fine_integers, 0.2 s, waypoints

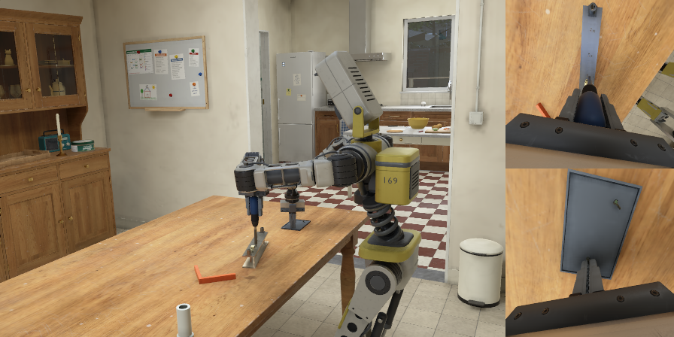R 495 -350 775, 1 -1 -100, -88 -47 0, 2. L 469 40 948, 0 -1 -100, -98 -17 0, 36. Base. Camera -454 1612 1481, 50 -85 -19, -87 -50 -4
49521,-35039,77519,26910,-16153,152,186,46921,4004,94831,24019,-20154,151,3601,0,0,0

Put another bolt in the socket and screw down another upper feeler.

49504,-35039,77419,26917,-16149,143,0,46921,3997,94628,24031,-20164,152,2652,1,-8,-4
